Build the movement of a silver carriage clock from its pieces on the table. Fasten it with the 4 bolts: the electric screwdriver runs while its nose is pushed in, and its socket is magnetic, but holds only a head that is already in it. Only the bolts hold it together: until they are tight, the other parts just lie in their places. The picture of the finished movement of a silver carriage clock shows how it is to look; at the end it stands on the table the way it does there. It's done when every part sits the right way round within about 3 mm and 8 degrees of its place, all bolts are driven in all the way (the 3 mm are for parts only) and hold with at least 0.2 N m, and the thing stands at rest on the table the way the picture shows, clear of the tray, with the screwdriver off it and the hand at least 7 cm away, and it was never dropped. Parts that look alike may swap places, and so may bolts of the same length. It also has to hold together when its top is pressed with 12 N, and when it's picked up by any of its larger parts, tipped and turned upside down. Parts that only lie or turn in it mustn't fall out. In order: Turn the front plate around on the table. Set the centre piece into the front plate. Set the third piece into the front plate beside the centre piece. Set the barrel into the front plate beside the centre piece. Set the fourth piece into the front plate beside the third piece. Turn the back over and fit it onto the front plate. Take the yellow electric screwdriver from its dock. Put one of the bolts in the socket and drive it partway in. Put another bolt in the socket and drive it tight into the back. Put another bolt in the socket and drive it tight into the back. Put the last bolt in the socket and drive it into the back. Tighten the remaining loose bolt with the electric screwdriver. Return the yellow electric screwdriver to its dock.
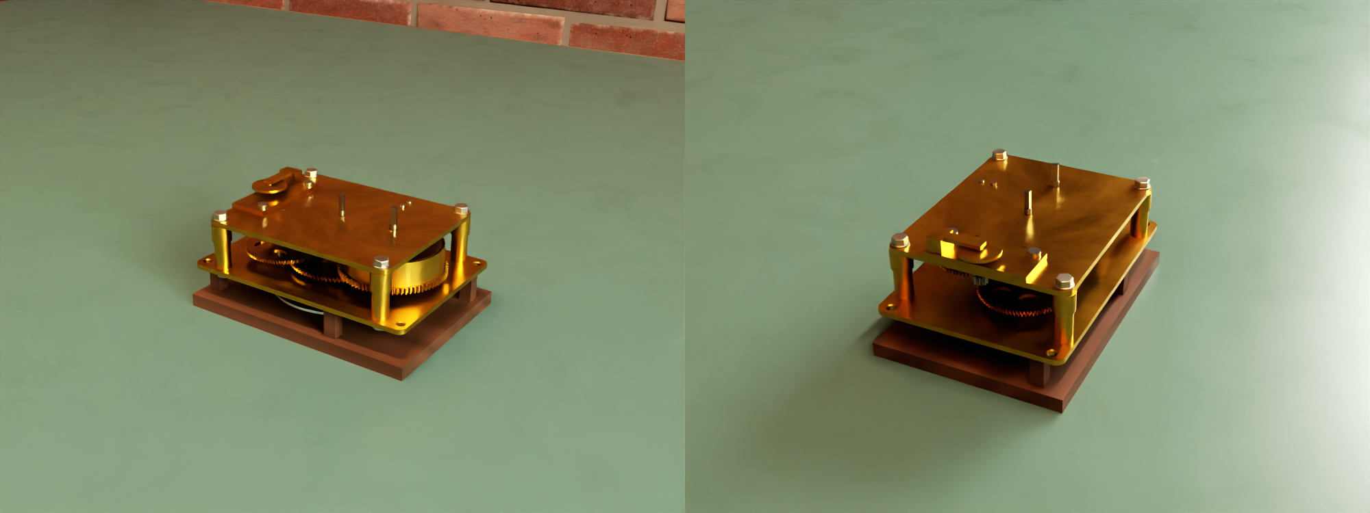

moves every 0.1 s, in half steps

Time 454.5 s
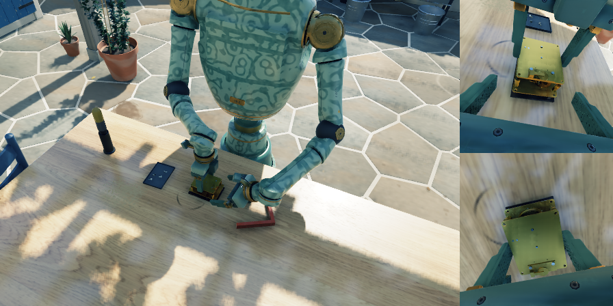C546 R483733437500600498540502592073e455683504 L496733428429555545550493586110e587681450

hold
R500502500501500502500
R500502500
hold
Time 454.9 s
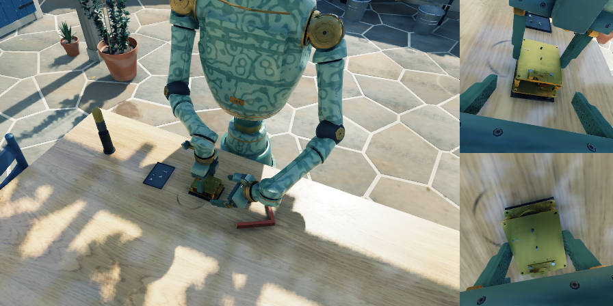C546 R483734437499600498540502592073e455682503 L496733428429555545550493586110e587681450

R501500502
R501502502
hold
hold
R500498500
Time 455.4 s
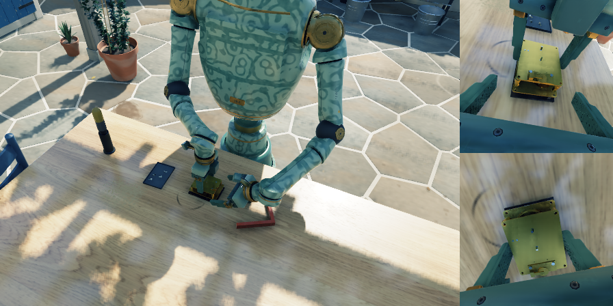C546 R483734437499600498540502592073e455682503 L496733428429555545550493586110e587681450

hold
hold
hold
hold
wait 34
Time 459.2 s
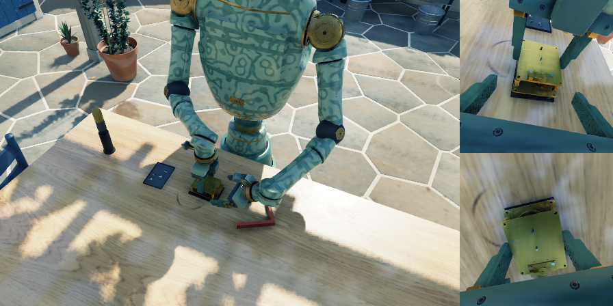C546 R483734437499600498540502592073e455682503 L496733428429555545550493586110e587681450

R501498502502500499500
R501498502504500498500
R501496502505500498500
R499496503505500498500
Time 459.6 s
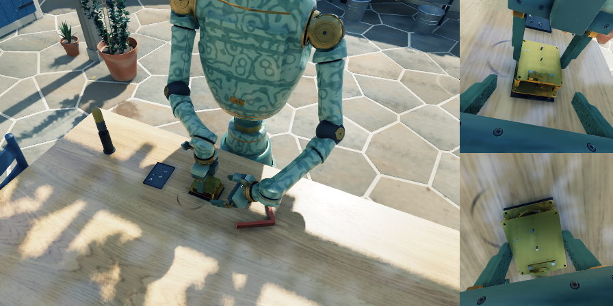C546 R483734438500600501540499592073e456682503 L496733428429555545550493586110e587681450

R498498501
R500502500
R500502500
R500502500
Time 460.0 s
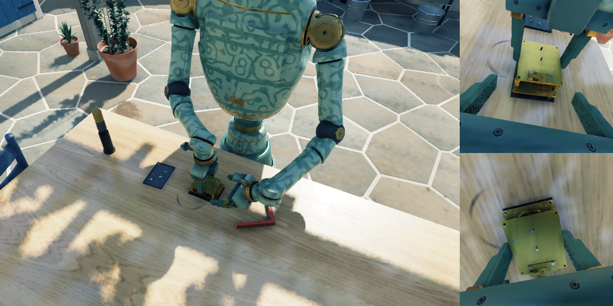C546 R483735437501600502540498592073e456682502 L496733428429555545550493586110e587681450

R500502500502500499500
R500500500
L498500501
R500502500499500503500
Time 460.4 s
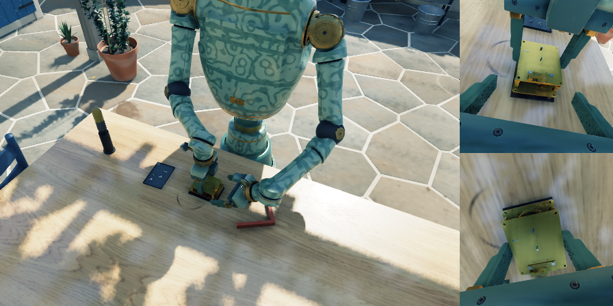C546 R483735437502600503540497592073e456682502 L496733428429555545550493586110e587681450

R500502500497500503500
R500504500495500502500
R500504500495500502500
R500504500496500502500
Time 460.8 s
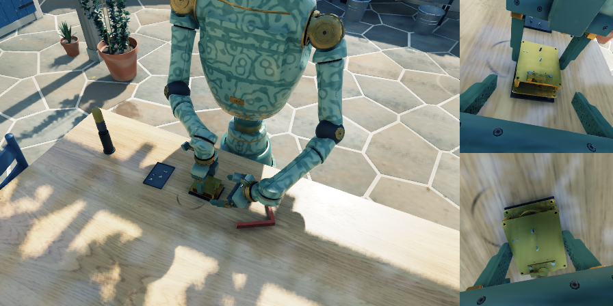C546 R483735437500600499540501592073e456682503 L496733428429555545550493586110e587681450

hold
hold
hold
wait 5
R501502502
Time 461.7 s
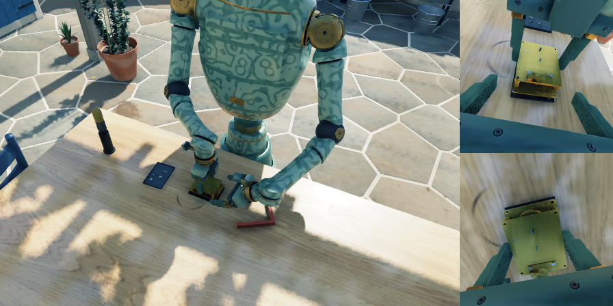C546 R483735437500600498540502592073e456682503 L496734428429555545550493586110e587681450

hold
hold
hold
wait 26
R501500502
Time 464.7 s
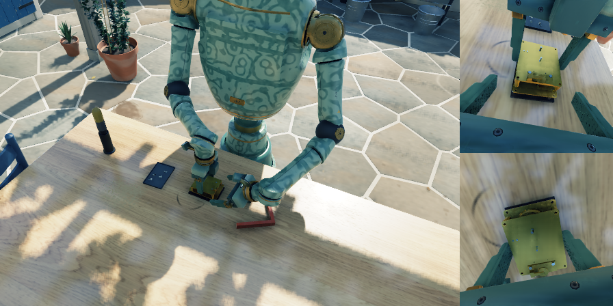C546 R483735437500600498540502592073e455682503 L496733428429555545550493586110e587681450

R501498502503500501500
R501496502504500500500
R501494502506500499500
R500494500506500499500
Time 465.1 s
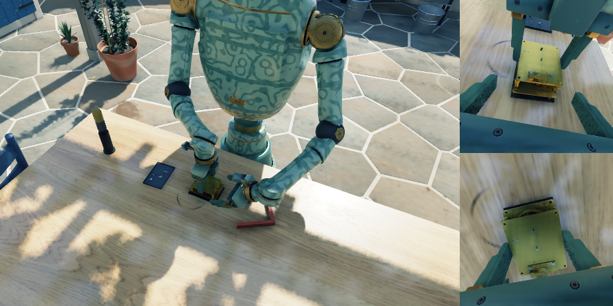C546 R483734437500600501540499592073e456682502 L496734428429555545550493586110e587681450

hold
hold
hold
hold
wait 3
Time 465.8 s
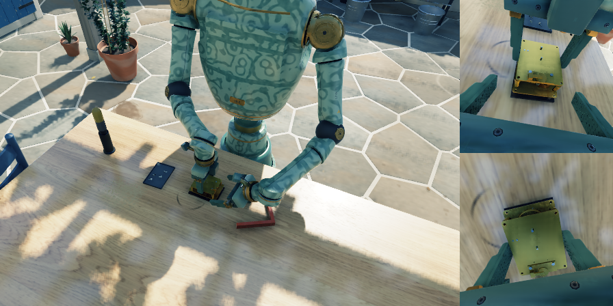C546 R483734437499600503540497592073e457681501 L496734428429555545550493586110e587681450

hold
hold
hold
hold
hold
hold
R501498502
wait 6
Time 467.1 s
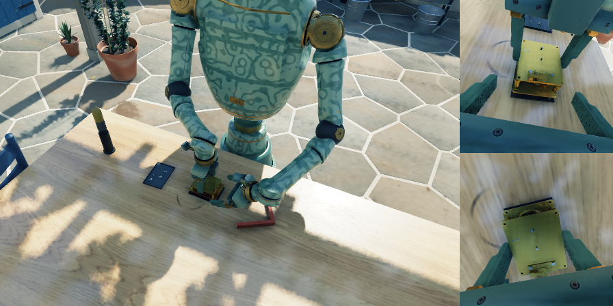C546 R483734437499600503540497592073e457682501 L496734428429555545550493586110e587681450

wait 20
R500500500
hold
R500500500
R500502500
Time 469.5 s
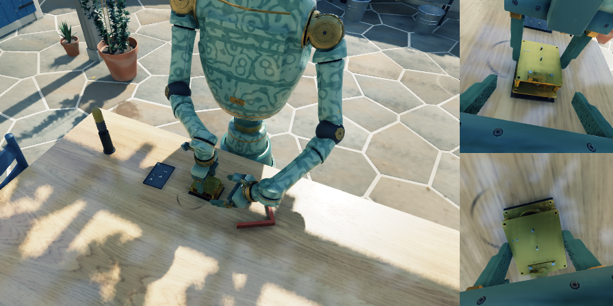C546 R483734437499600503540497592073e457681501 L496734428429555545550493586110e587681450

hold
R501502502
R501500502502500499500
hold
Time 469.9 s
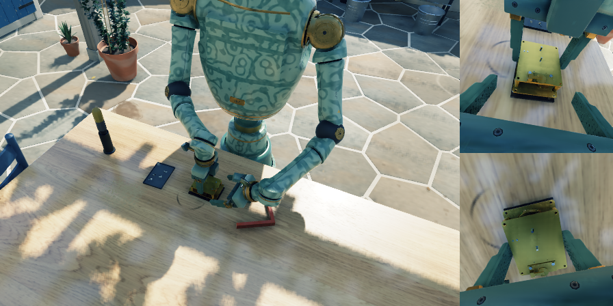C546 R483735437499600503540498592073e457681501 L496733428429555545550493586110e587681450

hold
R501500502498500501500
R501502502496500502500
R500502500495500502500
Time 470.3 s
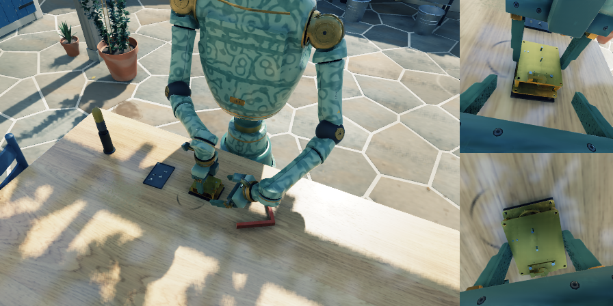C546 R483735437499600502540499592073e457682502 L496734428429555545550493586110e587681450

R498502501495500502500
hold
hold
R500500500
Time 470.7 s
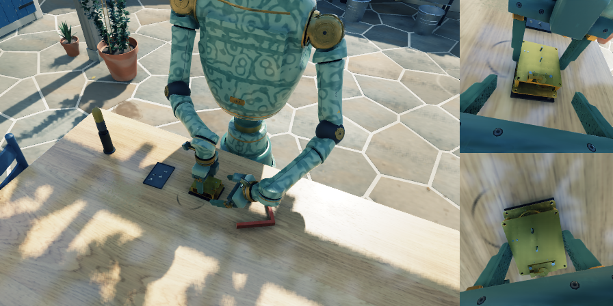C546 R483735437498600499540502592073e456682503 L496733428429555545550493586110e587681450

hold
hold
hold
hold
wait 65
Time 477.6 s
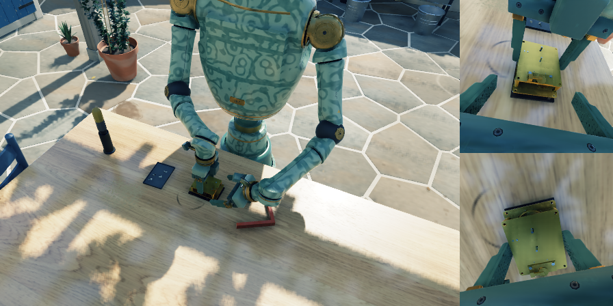C546 R483735437498600499540502592073e456682503 L496733428429555545550493586110e587681450

R500500500500500500519
hold
hold
hold
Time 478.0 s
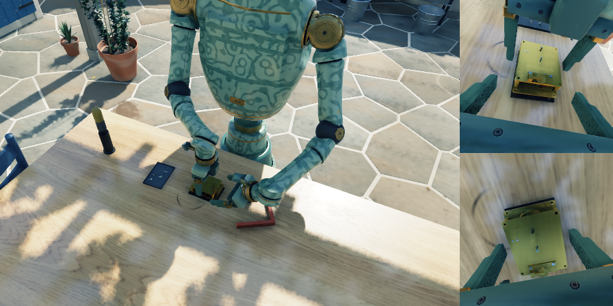C546 R483735437498600499540501592092e456682503 L496734428429555545550493586110e587681450

R500496500 L504494498
R500490500 L511480495
R501478502 L519462489499500498497
R499452503e510502502 L526442486496500495500
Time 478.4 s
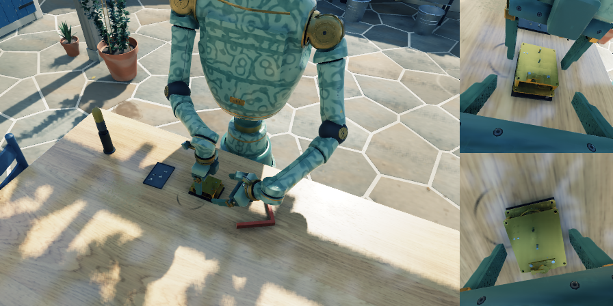C546 R483733437498600499540502592092e456682503 L498729427430555545550493587110e590680449

R490434507 L525434487492498488489
R470426516 L517438494486498478500
R448428526501502502500e480506514 L510448502482498471493
R435428532e438494509 L506450504481498469500
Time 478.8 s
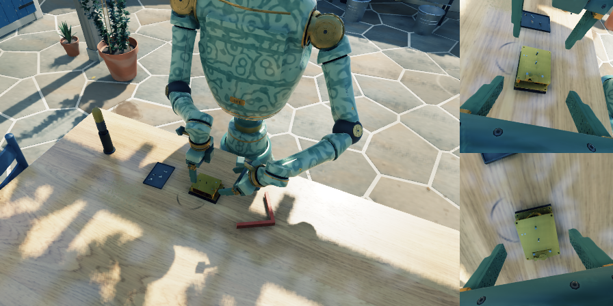C546 R477718440498600499540502591092e455683505 L502717425438569537547495588092e598673444

R432432533501500502500e387468499 L506452504481496469492
R430430534e353438490 L505450502481496467500
R430434539e351418496 L506450504481496467492
R429440541504500498500e365414507 L506448504479496468500
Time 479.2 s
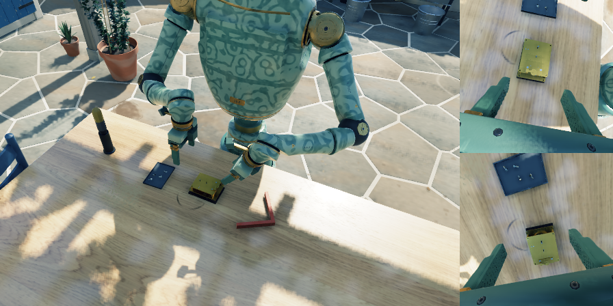C546 R463704447497600498540503591092e429673505 L504706426455586525543497590076e597665435

R425452543e385418524 L502450505479498468494
R420466545e404430544 L490454511481498469500
R415476545 L472460520486498474496
R411484547501502497500 L450466530489500476500
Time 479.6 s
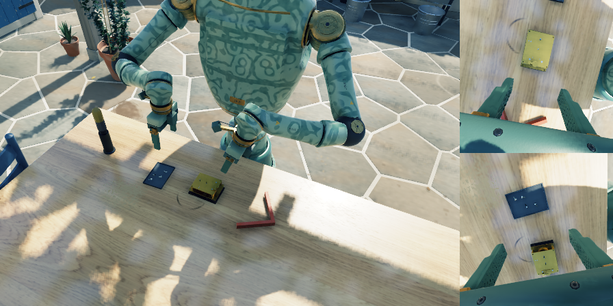C546 R447696456497600499540502592092e409659513 L502697428474596511541500591066e587657426

R410488548 L431470536491500480497
R410488548501500497500e463482578 L420474541493500484500e381470486
R413488546 L415476545493500485496
R425490543 L413476546493500485500
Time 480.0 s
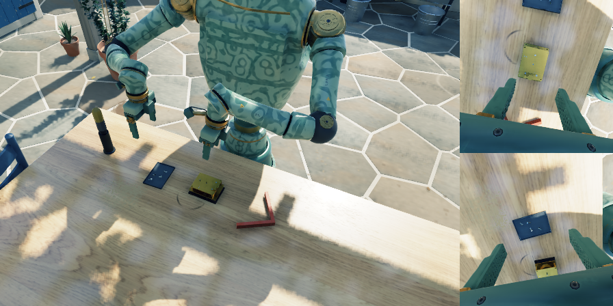C546 R428693466499600499540501591092e400655530 L486692437488599506541500591059e563650422

R437490535 L414476543493500485500
R456494524 L423480539494500487500e395464526
R474496514 L438482533495500489497
R489498505 L458486524497500493500
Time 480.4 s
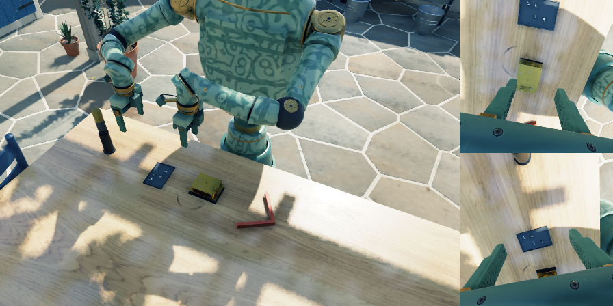C546 R418692471499600499540501591092e397651539 L471688444497600502541500591056e540641427

L477492513
L492496506
hold
hold
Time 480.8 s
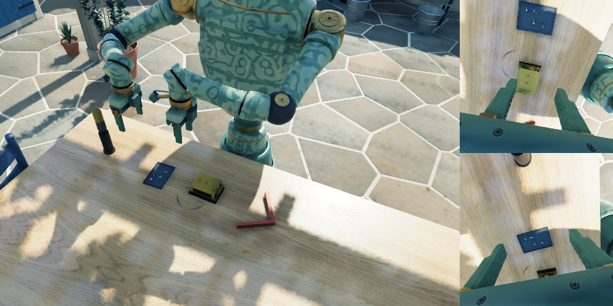C546 R417692472499600499541501591092e397651539 L466686447500600501541499591056e536640429

L500500500
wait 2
B500498500
B500492500
B500486500
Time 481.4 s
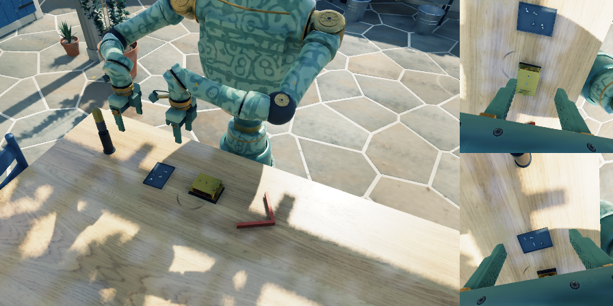C546 R416692472499600499541501591092e396651539 L465686447499600501541500591056e535640429

B500480500
B500474500
B501468500
B501462500
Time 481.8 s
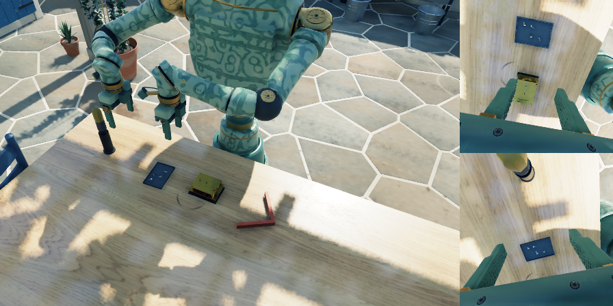C546 R408692476499600499541501591092e386651543 L457687451499600501541500591056e525640433

B500458500
B500454500
B501452500
B501448500
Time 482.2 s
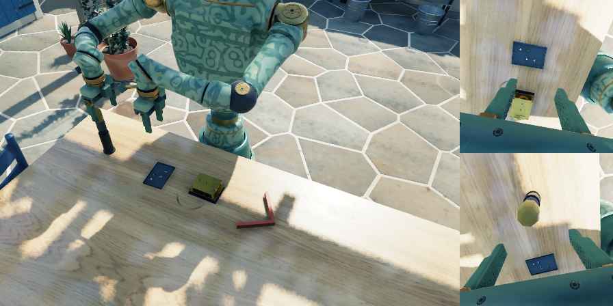C546 R391692483499600499541501591092e369651551 L440686458499600501541500591056e508640441

B500446500
B500446500
B501446500
B501447500
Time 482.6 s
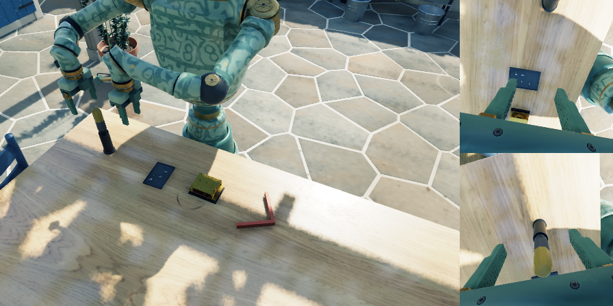C546 R368692494499600499541501591092e348651560 L417686469499600501541500591056e487640450

B500448500
B500452500
B501454500
B501459499
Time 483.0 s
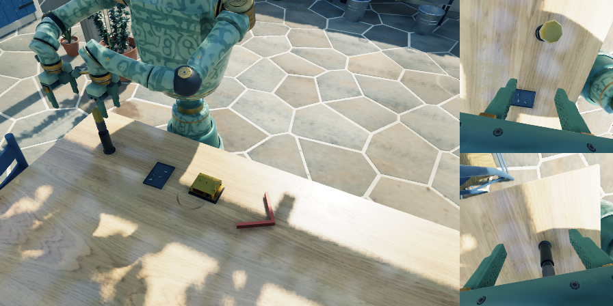C546 R349692502499600499541501591092e329651569 L398686477499600501541500591056e468640459

B500463500
B500468500
B500474500
B500480500
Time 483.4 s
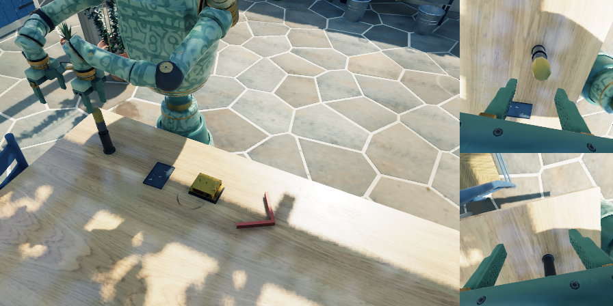C546 R336692508499600499541501591092e316651575 L385687483499600501541500591056e455640465

R502498499 B500486500
B500493500
hold
hold
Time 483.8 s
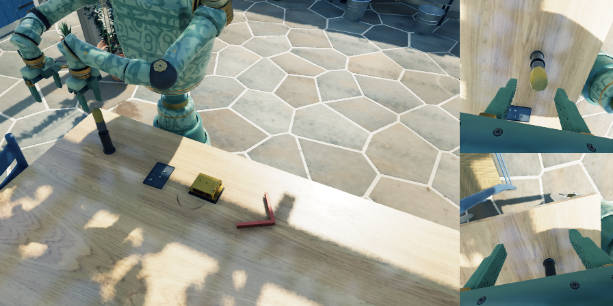C546 R333692509499600499541501591092e313651576 L382687484499600501541500591056e452640466

hold
hold
hold
hold
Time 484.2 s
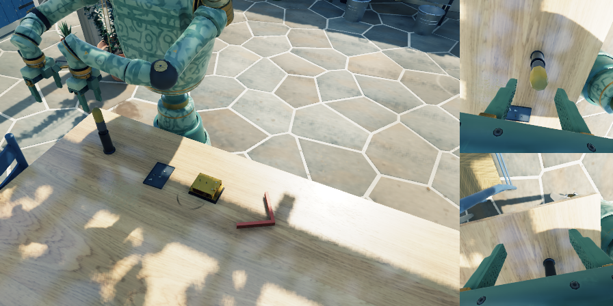C546 R333692509499600499541501591092e313651576 L382687484499600501541500591056e452640466

hold
hold
hold
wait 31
L501502502500504500500
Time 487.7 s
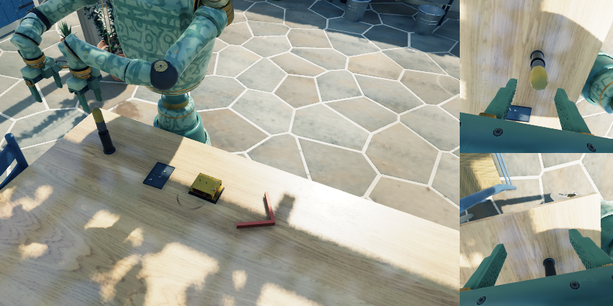C546 R333692509499600499541501591092e313651576 L382687484499600501541500591056e452640466

L501504502500508500497
L501508502500516500507
L502510504500522500497
L502516504500528500500
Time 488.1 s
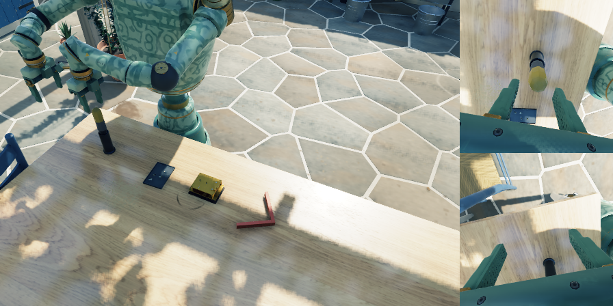C546 R333692509499600499541501591092e313651576 L382689485499600501553499585050e452642467

L502520504498532501500
L502530504498528501500
L502538504500522500500
L501548502500512500500
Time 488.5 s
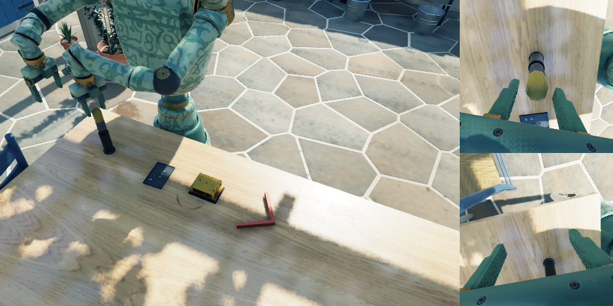C546 R333692509499600499541501591092e313651576 L382696485500600501568500574050e453647469

L501554502500506500503
L503556501e506540522
L503548501500500500496
L501532502
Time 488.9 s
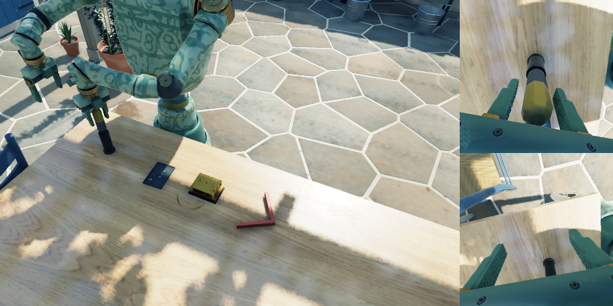C546 R333692509499600499541501591092e313651576 L382707485500600501569499573048e454654473

L500518500
hold
L501502502
L501500502498500501460
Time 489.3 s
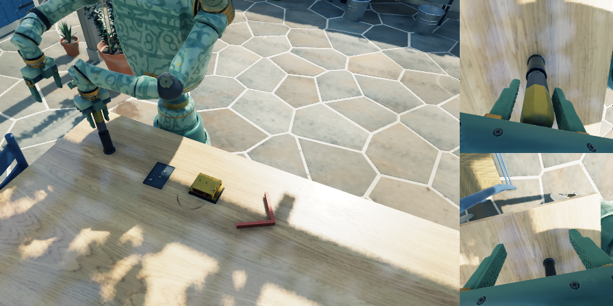C546 R333692509499600499541501591092e313651576 L382708485500600501569500573035e454656474

L501498502498500501460
L500498500500500500469
hold
hold
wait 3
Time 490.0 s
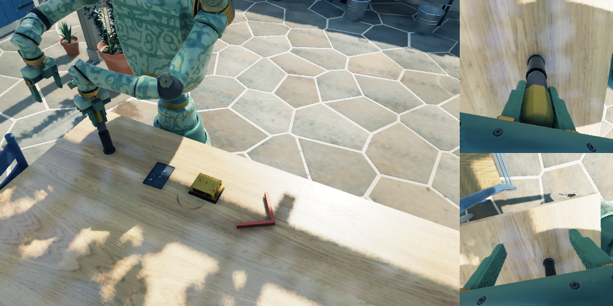C546 R333692509499600499541501591092e313651576 L382708485500600501569500573031e454656474

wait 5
L500494500
L500488500
L501468502
L501440502
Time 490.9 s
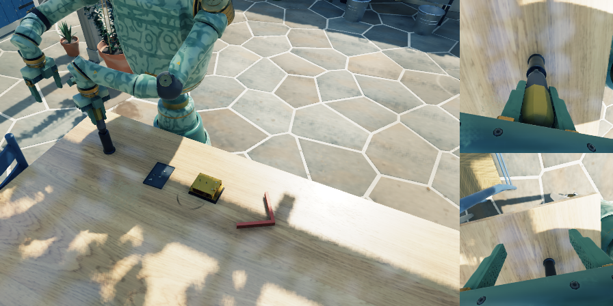C546 R333692509499600499541501591092e313651576 L382704485500600500569500573031e454654473

L501416502
L501406502
R505500498500500500504 L505406498500498500500
R513504494 L516414493500496500500
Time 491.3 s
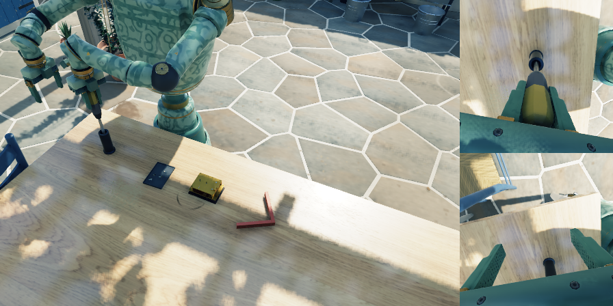C546 R334692509499600499541501591096e313651576 L383686485499600500568500573031e453642467

R526508484 L534432482500492500500e524454467
R544514471 L553456471502488499500
R561520461500500500505 L572478460502482499500
R573524453 L582494454502478499500
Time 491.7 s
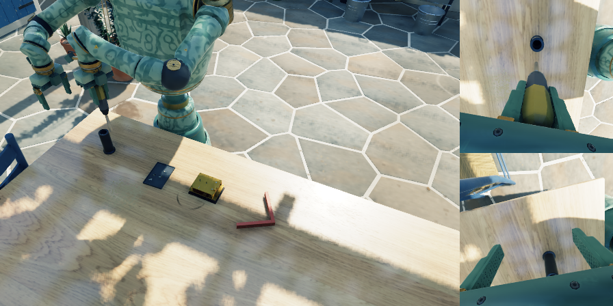C546 R343696502499600499541501591101e316655568 L395678479499600501560500580031e462635459

R579528451500500500505e541538431 L588498451500478500500e591500467
R580528448 L592500451499478498500
R575526453500500500503 L587502456501478497500
R567522458 L578502458502480499500
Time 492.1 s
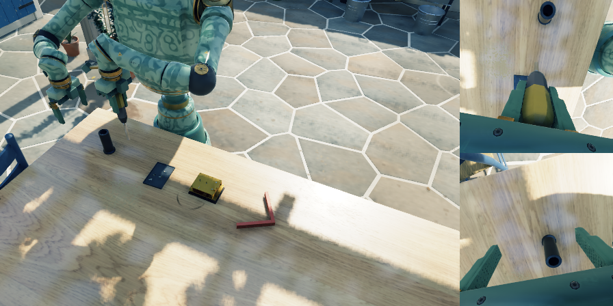C546 R358701493499600500541500591109e325662553 L411678470499600500548500588031e481635453

R552518470e539522465 L560500468502486499500
R533510481497500499500 L541498479500490500500
R517504490 L519498489
L507498497
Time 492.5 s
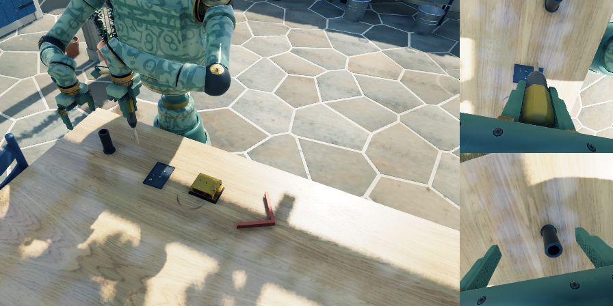C546 R366704488499600499541501591109e331665548 L421679464499600501541500591031e492634453

hold
hold
hold
hold
B500503500
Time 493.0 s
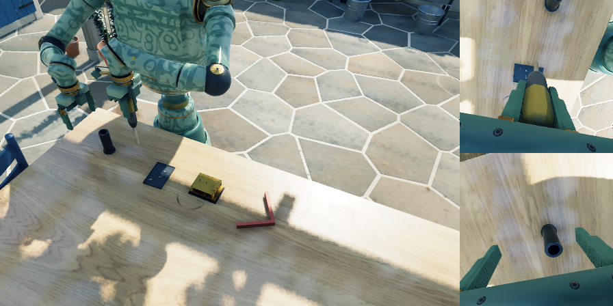C546 R366704488500600499541501591109e331665548 L421679464499600501541500591031e492634453

B500510500
B500519500
B499528500
B499536500
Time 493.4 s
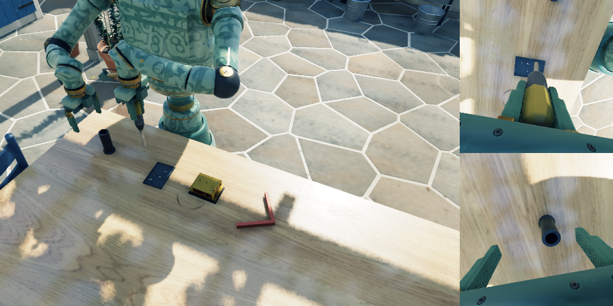C546 R374704484500600499541501591109e338665545 L429679461499600501541500591031e499634450

B499543500
B499549500
B499554500
B500557501
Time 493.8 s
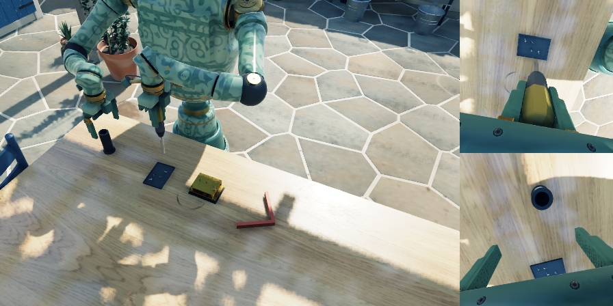C546 R394704475500600499541501591109e356665537 L449679452499600501541500591031e517634442

B499558501
B499558500
B499558500
B499555500
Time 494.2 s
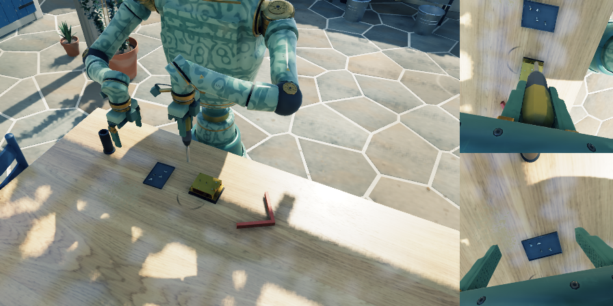C546 R417704465500600499541501591109e379665527 L472679442499600501541500591031e540634432

B499551500
R499500503 B499546501
B500539501
B500531500
